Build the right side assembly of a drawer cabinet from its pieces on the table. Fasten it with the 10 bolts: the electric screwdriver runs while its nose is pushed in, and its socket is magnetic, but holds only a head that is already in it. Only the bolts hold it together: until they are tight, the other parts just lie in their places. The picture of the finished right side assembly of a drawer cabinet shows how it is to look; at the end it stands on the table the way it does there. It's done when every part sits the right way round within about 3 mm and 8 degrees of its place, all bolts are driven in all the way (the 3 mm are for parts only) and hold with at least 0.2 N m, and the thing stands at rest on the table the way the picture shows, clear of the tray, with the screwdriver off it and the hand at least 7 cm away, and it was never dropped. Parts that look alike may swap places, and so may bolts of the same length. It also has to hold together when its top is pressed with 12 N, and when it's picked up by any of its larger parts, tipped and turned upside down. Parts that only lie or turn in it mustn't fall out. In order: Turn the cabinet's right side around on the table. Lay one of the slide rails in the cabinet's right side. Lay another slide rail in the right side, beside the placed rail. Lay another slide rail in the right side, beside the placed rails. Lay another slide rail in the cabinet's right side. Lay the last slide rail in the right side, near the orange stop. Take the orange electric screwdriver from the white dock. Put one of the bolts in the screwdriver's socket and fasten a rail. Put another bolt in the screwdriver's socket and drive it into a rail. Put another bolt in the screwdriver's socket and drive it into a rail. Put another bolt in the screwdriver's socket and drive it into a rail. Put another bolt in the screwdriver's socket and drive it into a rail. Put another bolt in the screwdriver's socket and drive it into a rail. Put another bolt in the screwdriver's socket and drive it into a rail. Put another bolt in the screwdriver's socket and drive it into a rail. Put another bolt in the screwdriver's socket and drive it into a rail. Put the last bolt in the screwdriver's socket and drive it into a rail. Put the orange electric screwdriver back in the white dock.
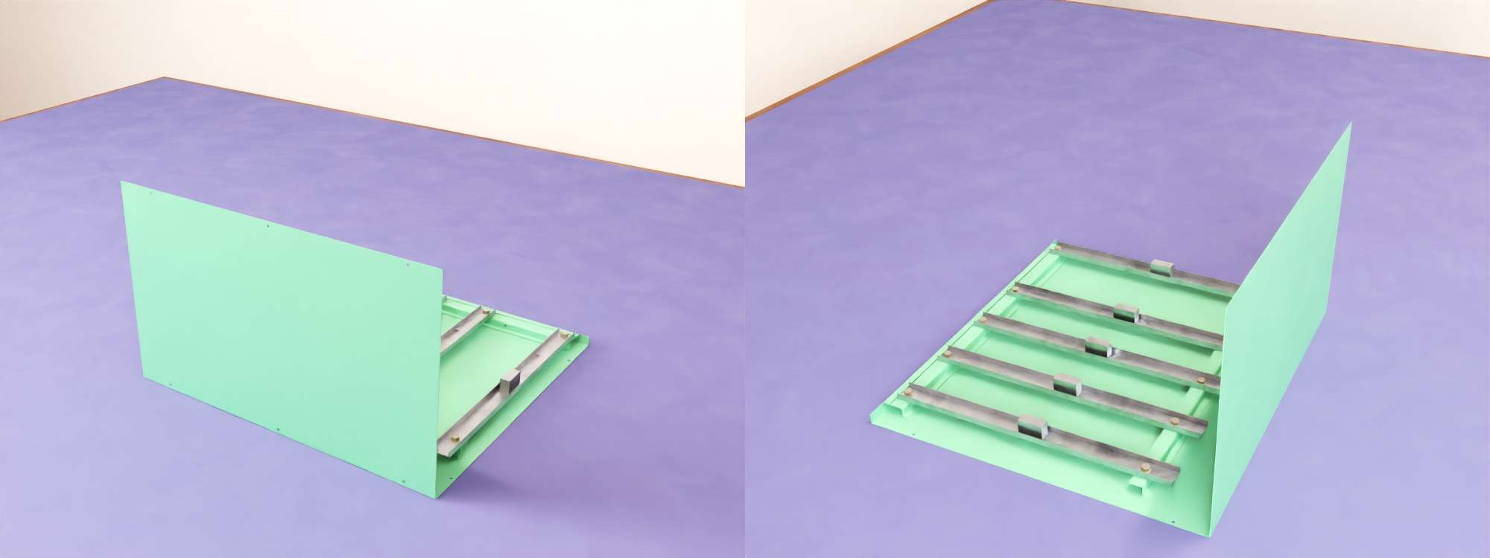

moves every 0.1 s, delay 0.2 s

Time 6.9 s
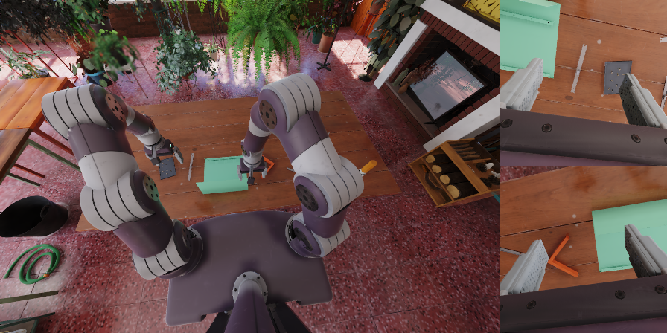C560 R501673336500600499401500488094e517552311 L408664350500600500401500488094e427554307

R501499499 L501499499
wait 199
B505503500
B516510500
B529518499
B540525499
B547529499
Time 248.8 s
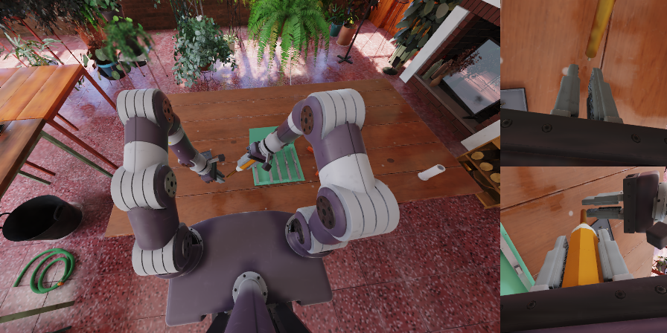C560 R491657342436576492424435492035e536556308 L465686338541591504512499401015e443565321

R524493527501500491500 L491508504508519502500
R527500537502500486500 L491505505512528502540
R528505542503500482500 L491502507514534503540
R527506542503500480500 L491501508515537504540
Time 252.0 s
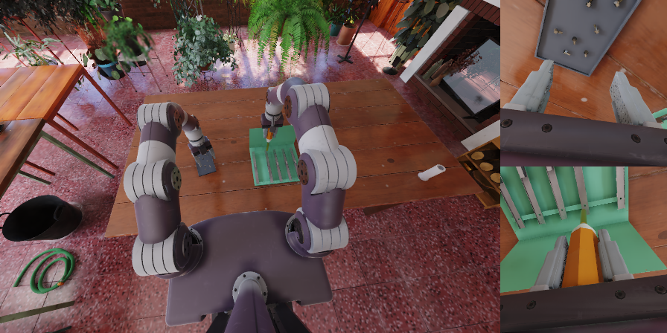C560 R523665389499600500401499489035e533569331 L442688366512598482583500555070e441581329

hold
hold
hold
hold
hold
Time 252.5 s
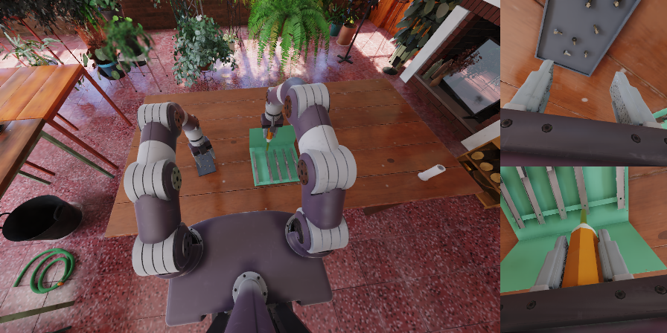C560 R523665389499600500401499489035e533569331 L442688366512598482583500556070e441581329

hold
hold
hold
hold
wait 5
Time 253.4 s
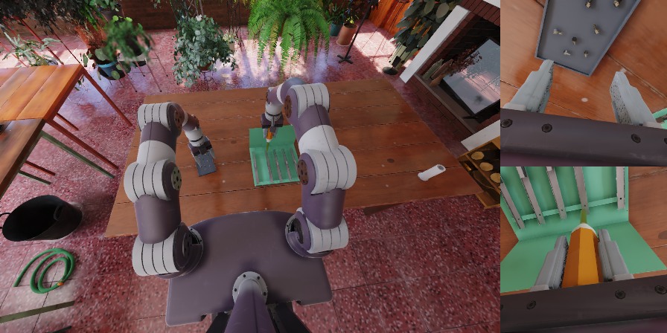C560 R523665389499600500401499489035e533569331 L442688366512598482583500556070e441581329

hold
hold
hold
hold
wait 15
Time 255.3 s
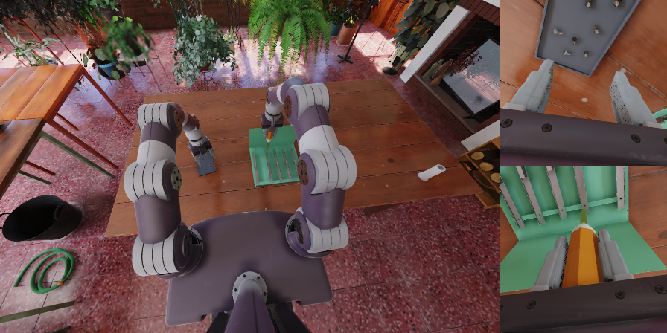C560 R523665389499600500401499489035e533569331 L442688366512598482583500556070e441581329

hold
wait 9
L501499498500500500460
R498501495 L503505496500499500460
R497504491 L505513493501497500460
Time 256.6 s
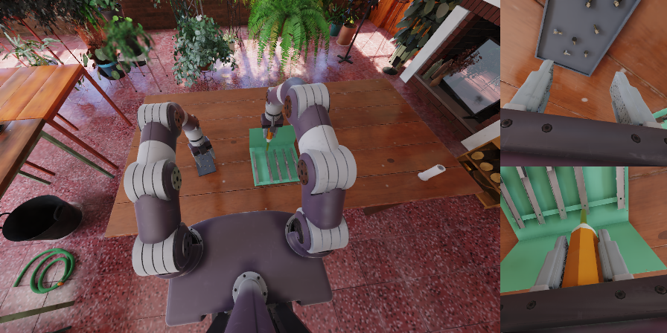C560 R523665389499600500401499489035e533569331 L442688366512598482583500556068e441581329

R497505492 L506517492501496500472
R499505496 L505518492501497500500
R500504499 L504516494500498500500
R500503500 L503513496500498500500
